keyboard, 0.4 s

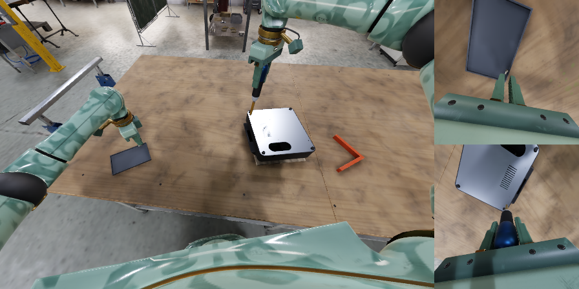R 145 290 460, 1 100 -1, -69 0 -73, 35. L -329 495 355, 0 100 0, -54 0 84, 10. Base. Head -9 56. Camera 530, 0 83 56, 100 0 0

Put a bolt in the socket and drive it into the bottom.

R> x35
